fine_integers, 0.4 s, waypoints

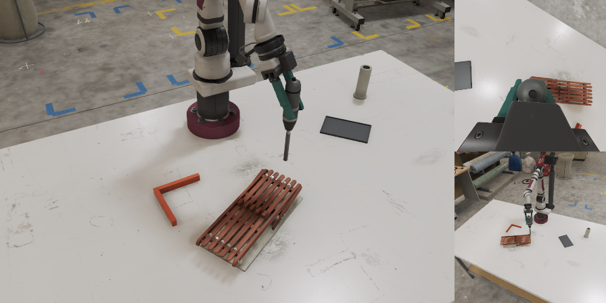R 361 44 256, 42 23 -88, 48 -87 0, 36. Camera 1057 -483 827, -69 35 -63, 45 89 0
36101,4392,25622,-28374,-7336,-7266,3590

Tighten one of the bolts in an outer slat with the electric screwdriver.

35031,912,23481,-28549,-7136,-7220,2605
